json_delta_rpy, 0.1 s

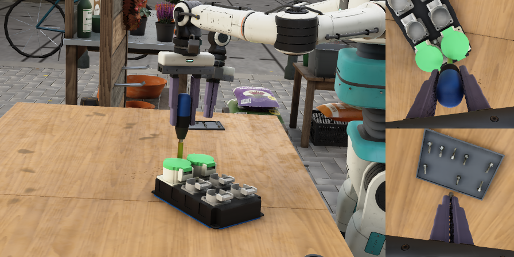R 514 -300 818, 6 18 -98, -90 -41 -13, 3. L 528 273 947, 1 2 -100, 90 43 2, 36. Base. Camera 337 1789 1363, 10 -96 -27, -99 -12 6

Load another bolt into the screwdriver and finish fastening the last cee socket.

{"right": {"position": {"x": 4.8, "y": 12.4, "z": 5.2}, "rotation": {"roll": -0.3, "pitch": -3.4, "yaw": 3.1}, "grip": 0.00}, "left": {"position": {"x": 0.1, "y": 0.0, "z": -1.2}, "grip": 0.00}}
